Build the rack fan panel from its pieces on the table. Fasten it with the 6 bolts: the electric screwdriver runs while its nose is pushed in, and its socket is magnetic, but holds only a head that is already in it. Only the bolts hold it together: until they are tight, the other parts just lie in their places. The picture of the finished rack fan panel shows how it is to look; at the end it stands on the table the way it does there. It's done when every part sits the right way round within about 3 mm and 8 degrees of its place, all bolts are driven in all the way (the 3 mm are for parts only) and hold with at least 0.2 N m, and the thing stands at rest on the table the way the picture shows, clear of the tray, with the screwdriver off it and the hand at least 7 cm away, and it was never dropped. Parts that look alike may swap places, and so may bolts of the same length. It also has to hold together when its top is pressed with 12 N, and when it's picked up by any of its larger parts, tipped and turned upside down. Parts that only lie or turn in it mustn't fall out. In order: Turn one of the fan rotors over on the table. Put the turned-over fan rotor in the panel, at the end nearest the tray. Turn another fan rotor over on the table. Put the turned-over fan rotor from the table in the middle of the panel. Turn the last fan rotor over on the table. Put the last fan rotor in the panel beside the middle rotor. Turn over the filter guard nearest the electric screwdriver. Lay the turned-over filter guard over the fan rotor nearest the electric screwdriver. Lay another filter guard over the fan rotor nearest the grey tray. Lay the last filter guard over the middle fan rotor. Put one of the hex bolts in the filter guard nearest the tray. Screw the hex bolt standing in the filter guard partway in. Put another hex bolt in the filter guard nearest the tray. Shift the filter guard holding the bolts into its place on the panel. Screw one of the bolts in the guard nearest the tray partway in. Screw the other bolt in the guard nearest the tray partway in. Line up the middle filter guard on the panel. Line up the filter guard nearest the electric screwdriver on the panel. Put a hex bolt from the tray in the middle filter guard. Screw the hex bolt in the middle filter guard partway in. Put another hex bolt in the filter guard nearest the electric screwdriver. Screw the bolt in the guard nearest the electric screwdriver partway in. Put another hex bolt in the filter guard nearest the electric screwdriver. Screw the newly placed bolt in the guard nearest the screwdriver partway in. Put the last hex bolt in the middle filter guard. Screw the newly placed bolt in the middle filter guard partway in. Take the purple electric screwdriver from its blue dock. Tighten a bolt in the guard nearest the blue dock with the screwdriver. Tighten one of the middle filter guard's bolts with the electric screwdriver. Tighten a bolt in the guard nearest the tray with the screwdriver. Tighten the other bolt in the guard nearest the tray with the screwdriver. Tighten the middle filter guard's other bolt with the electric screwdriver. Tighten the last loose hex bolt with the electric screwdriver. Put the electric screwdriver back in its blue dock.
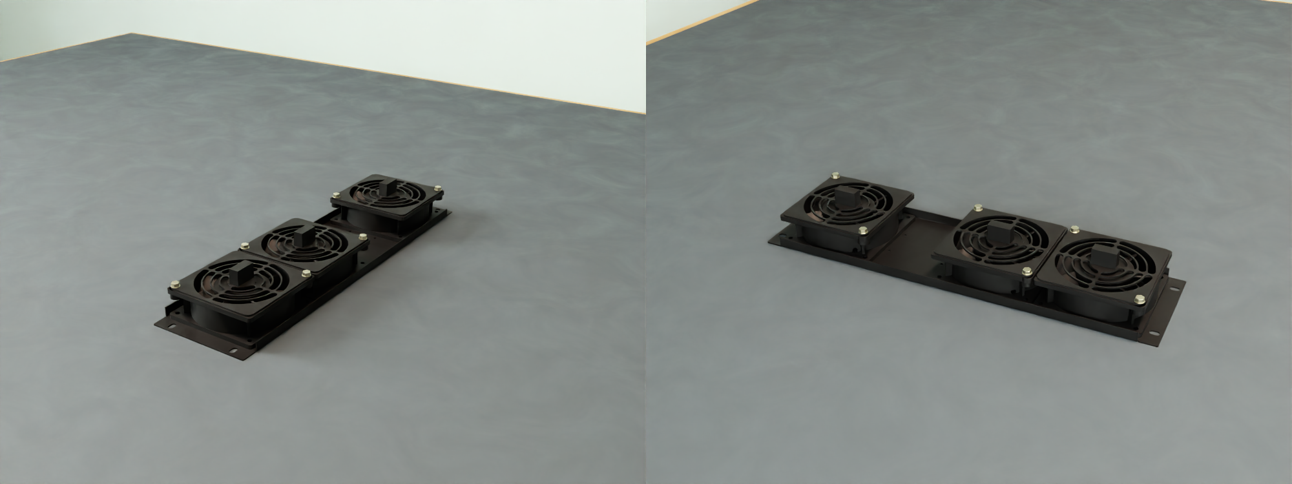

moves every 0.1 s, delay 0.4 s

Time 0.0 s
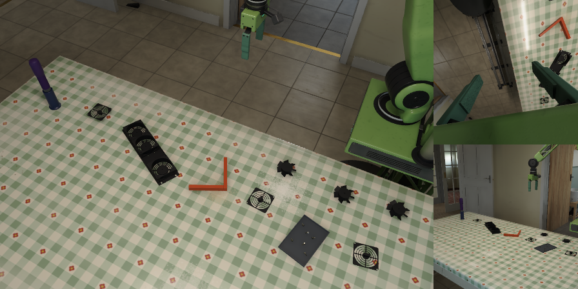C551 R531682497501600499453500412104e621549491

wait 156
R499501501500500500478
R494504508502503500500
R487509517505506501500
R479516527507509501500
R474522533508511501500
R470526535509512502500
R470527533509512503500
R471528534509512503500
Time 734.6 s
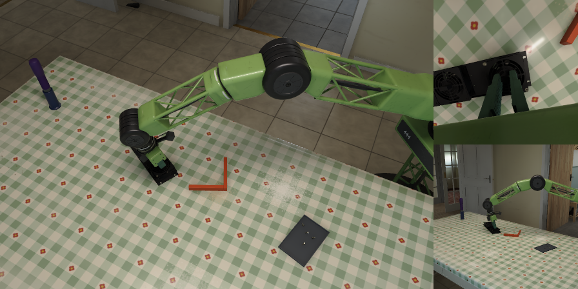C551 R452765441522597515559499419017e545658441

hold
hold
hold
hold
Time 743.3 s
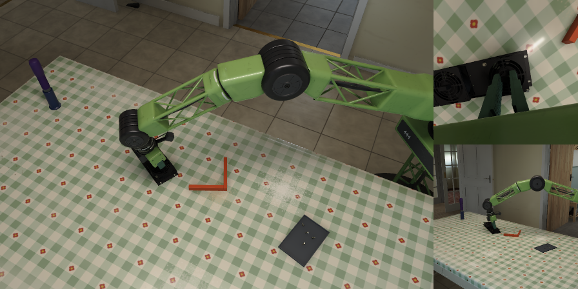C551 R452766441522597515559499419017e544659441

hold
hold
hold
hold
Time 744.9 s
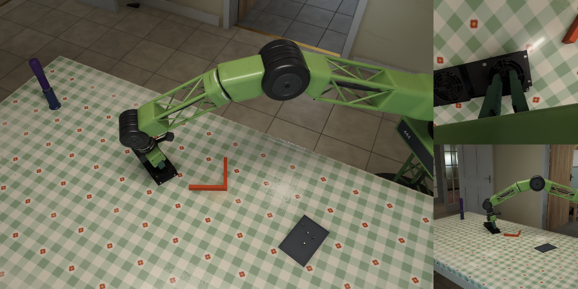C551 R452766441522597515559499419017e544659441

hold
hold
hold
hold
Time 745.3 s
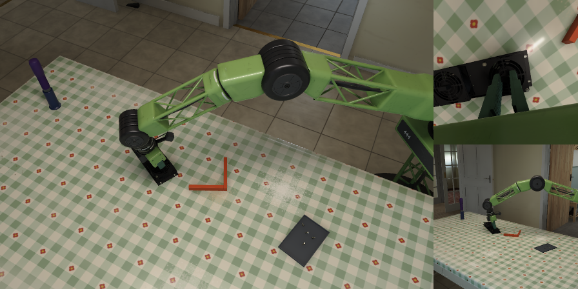C551 R452766441522597515559499419017e544659441

hold
hold
hold
hold
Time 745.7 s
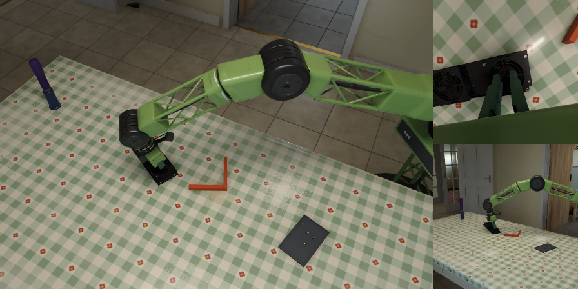C551 R452766441522597515559499419017e544659441

hold
hold
hold
hold
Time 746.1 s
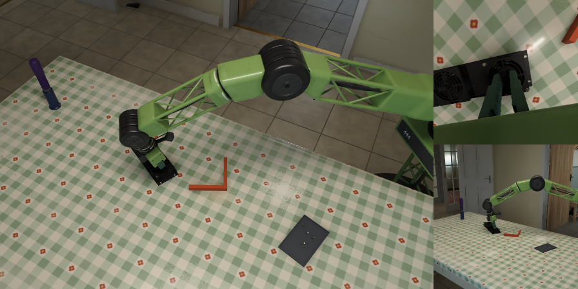C551 R452766441522597515559499419017e544659441

hold
hold
hold
hold
hold
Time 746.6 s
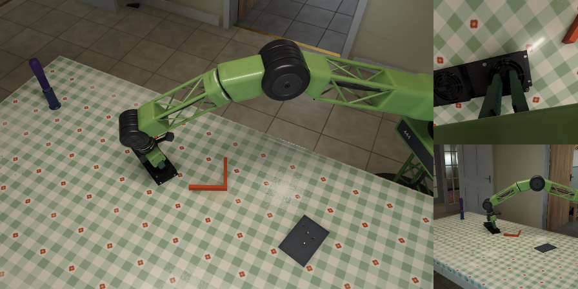C551 R452766441522597515559499419017e544659441

hold
hold
hold
hold
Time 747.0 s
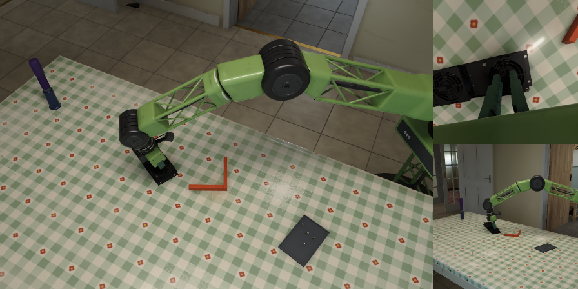C551 R452766441522597515559499419017e544659441

hold
hold
R501501500
hold
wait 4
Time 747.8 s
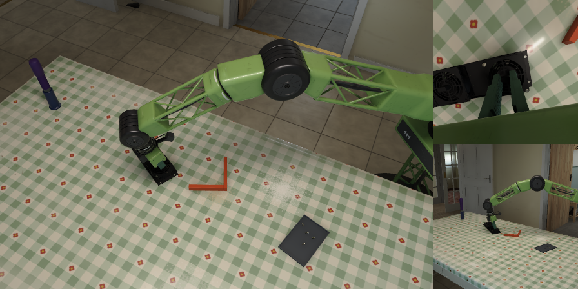C551 R452766441522597515559499419017e544659441

hold
hold
hold
hold
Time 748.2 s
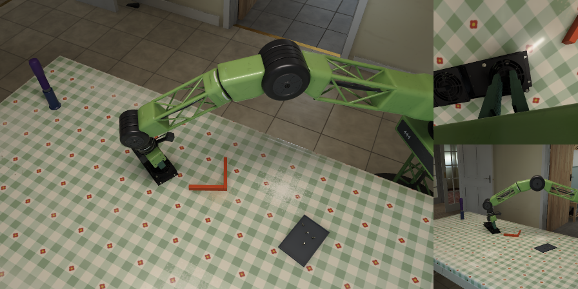C551 R452766441522597515559499419016e544659441

hold
hold
hold
hold
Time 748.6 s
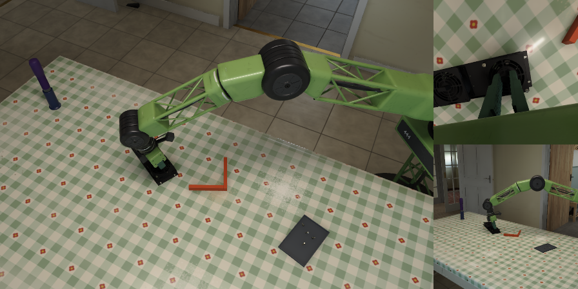C551 R452766441522597515559499419016e544659441

hold
hold
hold
hold
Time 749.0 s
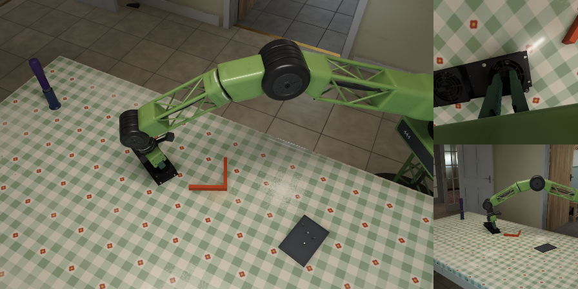C551 R452766441522597515559499419016e544659441

hold
hold
hold
hold
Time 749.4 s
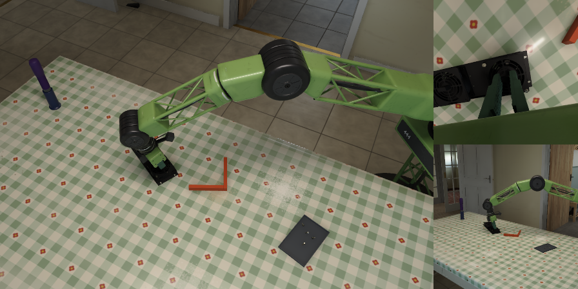C551 R452766441522597515559499419016e544659441

hold
hold
hold
hold
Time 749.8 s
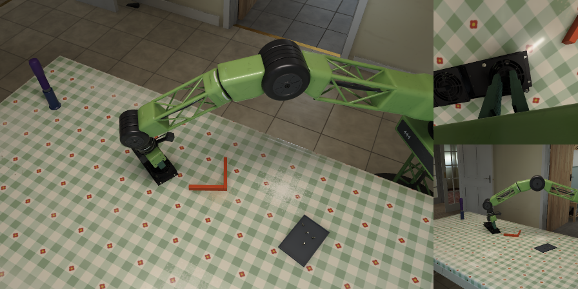C551 R452766441522597515559499419016e544659441

hold
hold
hold
hold
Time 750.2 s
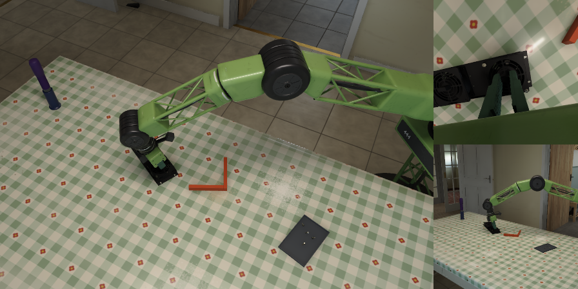C551 R452766441522597515559499419016e544659441

hold
hold
hold
hold
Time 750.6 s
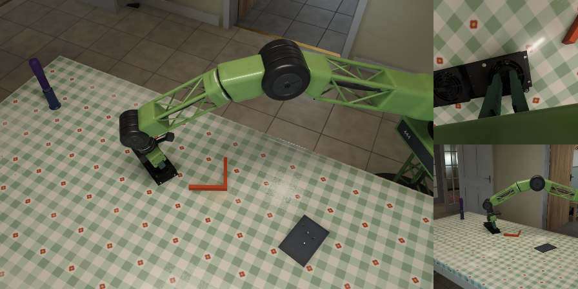C551 R452766441522597515559499419016e544659441

hold
hold
hold
hold
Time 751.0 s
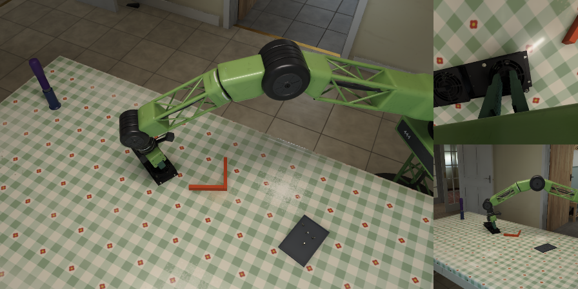C551 R452766441522597515559499419016e544659441

hold
hold
hold
hold
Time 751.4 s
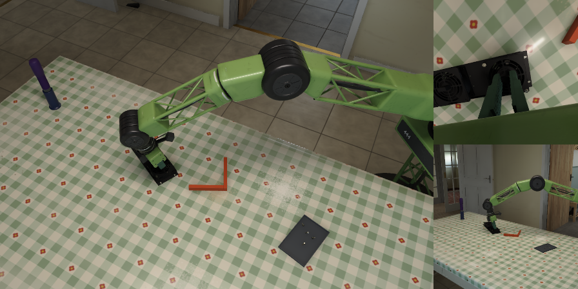C551 R452766441522597515559499419016e544659441

hold
hold
hold
hold
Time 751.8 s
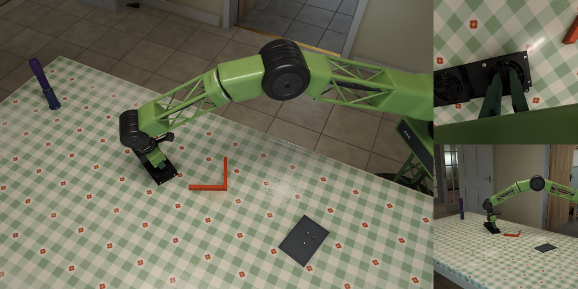C551 R452766441522597515559499419016e544659441

hold
hold
hold
hold
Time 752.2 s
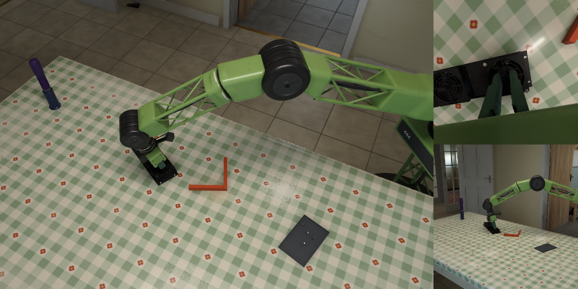C551 R452766441522597515559499419017e544659441

hold
hold
hold
hold
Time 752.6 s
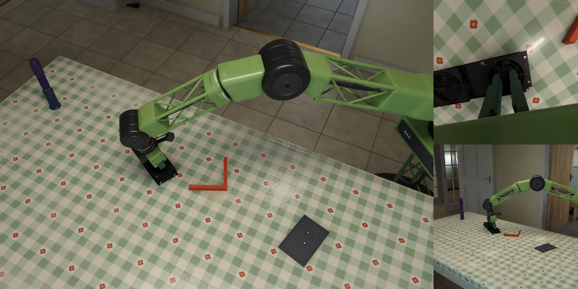C551 R452766441522597515559499419017e544659441

hold
hold
hold
hold
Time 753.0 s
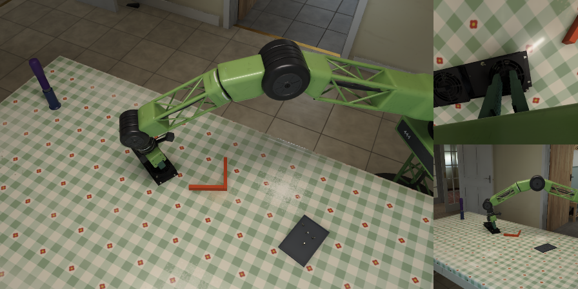C551 R452766441522597515559499419017e544659441

hold
hold
R500500500500500500506
hold
R500500499500500500514
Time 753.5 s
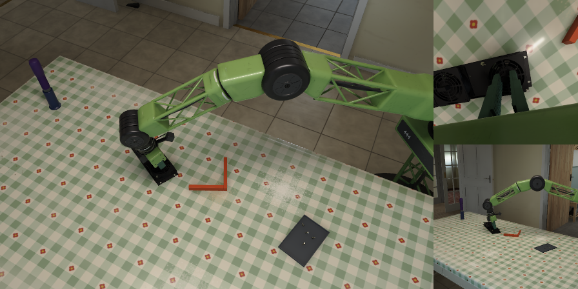C551 R452766441522597515559499419017e544659441

R500500500500500500506
hold
hold
hold
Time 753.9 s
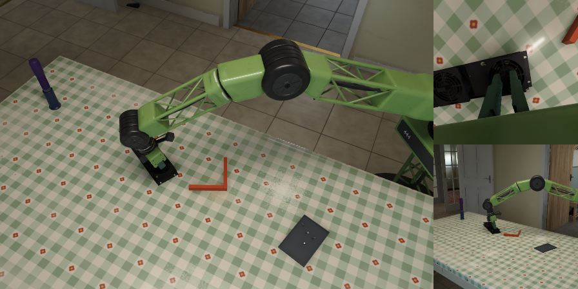C551 R452766441522597515559499419017e544659441

hold
hold
hold
hold
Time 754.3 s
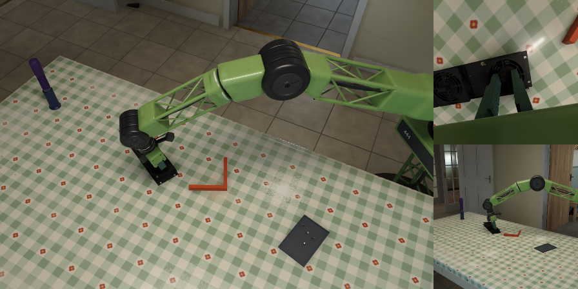C551 R452766441522597515559499419023e544659441

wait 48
R500498499
R500493499
R499488499500498500500
R499488497498490500500
R499492494496480500500
R499497492495472501500
R498500491494468501497
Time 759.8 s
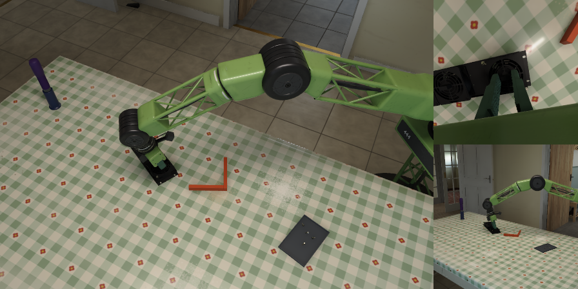C551 R452764441522597515559499419023e545658441

R498500490494466501500
R497500491494465501500
R498500490494465501500
R498501490494466501500
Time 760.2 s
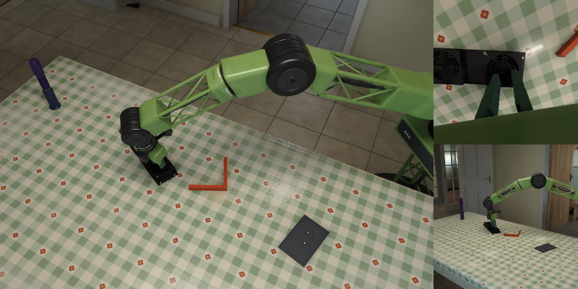C551 R451761439517597515578496437023e547654439

R497500490493466501500
R497500491493466501500
R498500491494468501500
R498500491495472501500
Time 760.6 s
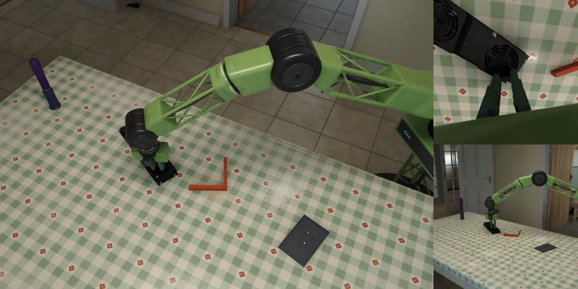C551 R450762434508599512599493491020e549649438

R498502493496478501500
R499505495497484501500
R499506498498492500500
R499507500499497500500
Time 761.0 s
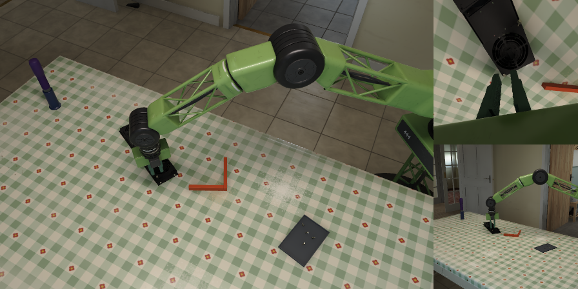C551 R448762429502600505592496539020e550646438

hold
hold
hold
hold
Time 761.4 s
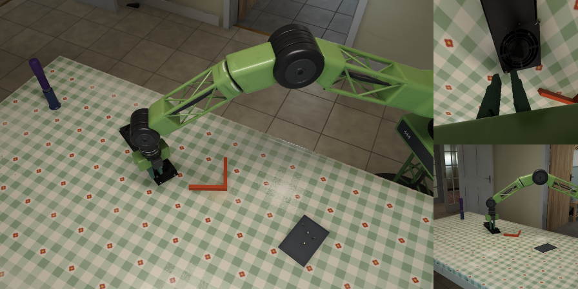C551 R448763428501600501583499556020e550646438

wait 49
R500501500500502500495
R500502500500508500500
R500504500500513500500
R500504500500510500500
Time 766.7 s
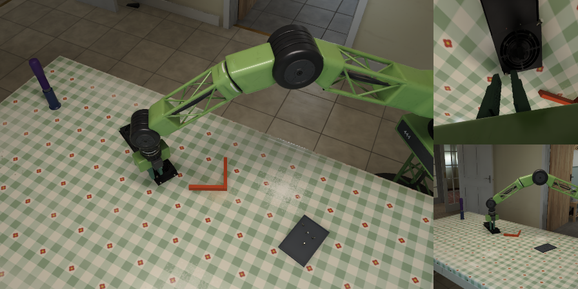C551 R447764428500600501582499557020e549647438

R500504500
R500503500
R500502500
R500502500
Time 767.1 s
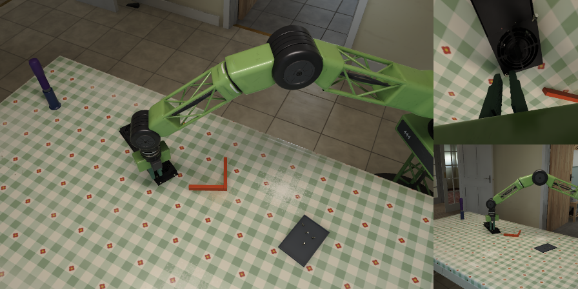C551 R448766428501600501589499546015e549647438

R500502500
R500502500
R500502500
hold
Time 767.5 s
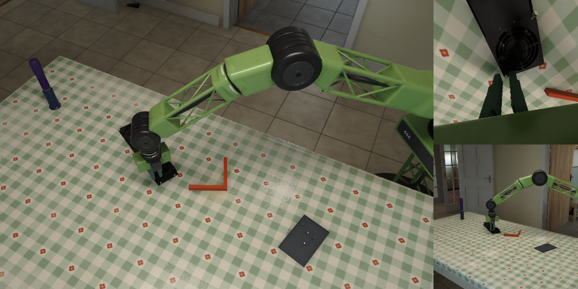C551 R448767428501600501589499545015e549648438

R500501501
hold
hold
hold
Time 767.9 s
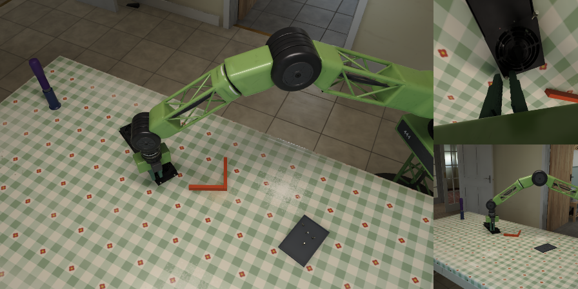C551 R448768428501600501589499545015e549648438

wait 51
R500500500500500500496
hold
hold
hold
R500500500500500500489
hold
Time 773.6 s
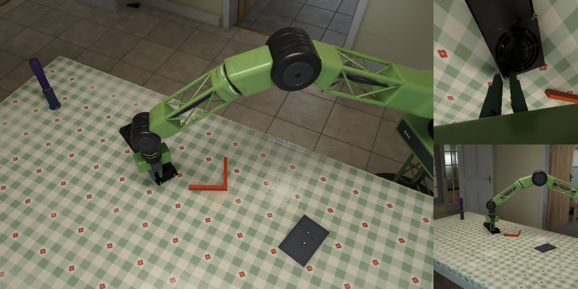C551 R448768428501600501589499545015e549649438

hold
hold
hold
hold
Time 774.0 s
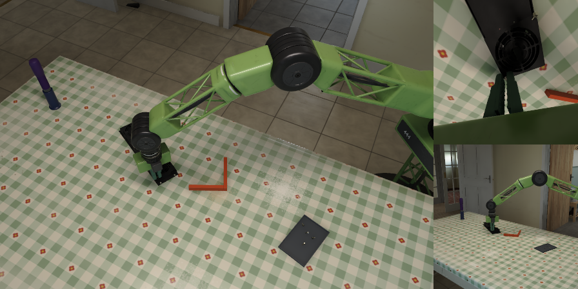C551 R448768428501600501589499545006e549648439

hold
hold
hold
hold
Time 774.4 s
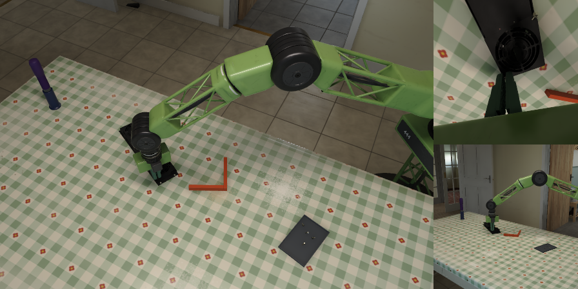C551 R448768428500600501589499545004e549648438

hold
hold
hold
hold
